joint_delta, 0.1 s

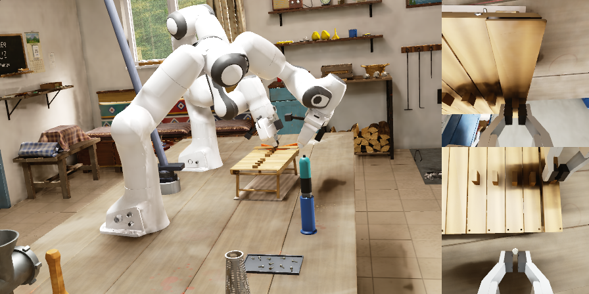R joints 11 46 34 86 2 72 -134, 524 90 150, -51 13 -85, 13 99 7, 6. L joints -38 -10 74 166 9 0 21, 411 169 141, 33 -3 -94, 11 99 1, 7. Camera 720 -1784 579, -26 94 -22, 97 24 -9

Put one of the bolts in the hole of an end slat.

R500500500500500500500494 L450501547499485493515493
